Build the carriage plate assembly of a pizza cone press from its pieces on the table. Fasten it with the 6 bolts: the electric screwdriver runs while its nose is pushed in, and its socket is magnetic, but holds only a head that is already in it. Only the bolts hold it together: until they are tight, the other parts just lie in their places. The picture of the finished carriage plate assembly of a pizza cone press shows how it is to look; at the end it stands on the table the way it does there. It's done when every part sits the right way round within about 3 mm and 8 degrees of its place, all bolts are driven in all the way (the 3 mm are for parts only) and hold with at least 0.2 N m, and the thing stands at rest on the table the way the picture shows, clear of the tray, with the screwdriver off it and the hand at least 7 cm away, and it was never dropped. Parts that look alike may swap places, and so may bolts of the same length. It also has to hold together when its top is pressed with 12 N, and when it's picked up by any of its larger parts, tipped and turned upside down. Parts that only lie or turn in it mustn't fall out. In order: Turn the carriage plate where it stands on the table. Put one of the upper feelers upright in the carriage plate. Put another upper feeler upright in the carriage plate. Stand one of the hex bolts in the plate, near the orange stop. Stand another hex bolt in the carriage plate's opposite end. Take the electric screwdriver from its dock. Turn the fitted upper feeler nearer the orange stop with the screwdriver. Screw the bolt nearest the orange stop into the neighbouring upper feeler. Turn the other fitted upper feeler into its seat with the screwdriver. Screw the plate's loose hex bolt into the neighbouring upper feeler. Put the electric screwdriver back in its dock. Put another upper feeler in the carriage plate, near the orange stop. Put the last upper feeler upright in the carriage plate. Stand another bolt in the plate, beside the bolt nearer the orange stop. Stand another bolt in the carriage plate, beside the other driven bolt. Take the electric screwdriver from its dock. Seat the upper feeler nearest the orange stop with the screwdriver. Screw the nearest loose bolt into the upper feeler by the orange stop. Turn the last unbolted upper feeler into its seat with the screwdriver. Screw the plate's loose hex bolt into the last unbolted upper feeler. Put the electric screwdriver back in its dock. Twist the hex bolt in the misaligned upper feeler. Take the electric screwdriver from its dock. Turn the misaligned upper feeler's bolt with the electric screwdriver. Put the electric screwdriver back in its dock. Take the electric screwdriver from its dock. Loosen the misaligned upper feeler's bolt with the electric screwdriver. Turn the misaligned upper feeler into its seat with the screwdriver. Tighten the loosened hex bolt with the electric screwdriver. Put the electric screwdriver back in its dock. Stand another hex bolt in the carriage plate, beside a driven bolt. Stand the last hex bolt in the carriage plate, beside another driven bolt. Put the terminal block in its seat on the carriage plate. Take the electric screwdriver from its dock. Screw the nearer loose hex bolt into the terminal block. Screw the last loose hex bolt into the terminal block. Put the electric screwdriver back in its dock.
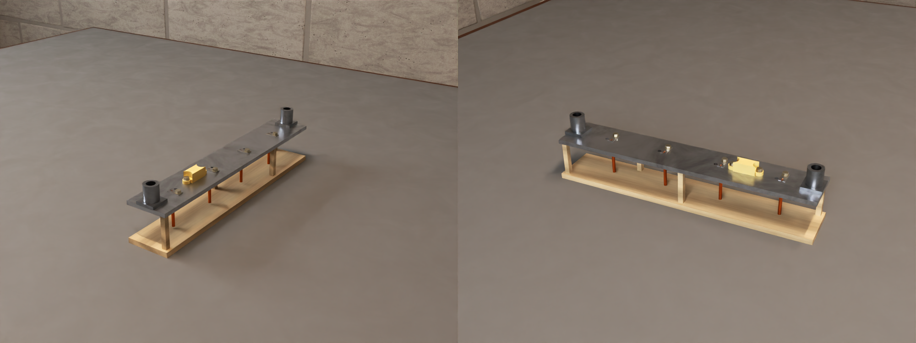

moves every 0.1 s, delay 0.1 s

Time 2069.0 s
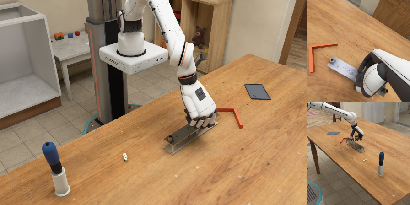C534 R542664461487593533563533430000t524551654i525584657m509562605r486557594l470556585e491556553

R507489508501502500500
R516488517504505502500
R524488524506509504500
R529489528506512506500
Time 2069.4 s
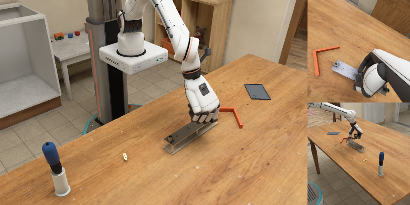C534 R547659466488592537559537428000t524551654i525584657m509562605r486557594l470556585e493554555

R531492531506514507500
R531495533506515507500
R531497532505514507500
R531497532504514508500
